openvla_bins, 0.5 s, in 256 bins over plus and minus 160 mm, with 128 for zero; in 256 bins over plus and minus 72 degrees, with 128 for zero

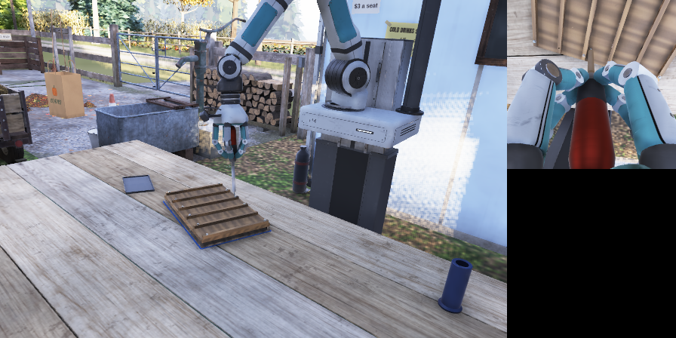R -64 -47 1112, 3 98 18, 18 -19 97, 19, tips 0 -19 145, 17 -6 145, 10 14 145, -10 13 145, -16 -6 145. Base. Camera 1293, 5 -94 -34

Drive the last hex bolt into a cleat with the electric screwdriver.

180 151 81 144 99 129 6 128 128 129 128 128 128 128 128 128 128 128 128 128 128 128 128 128 128
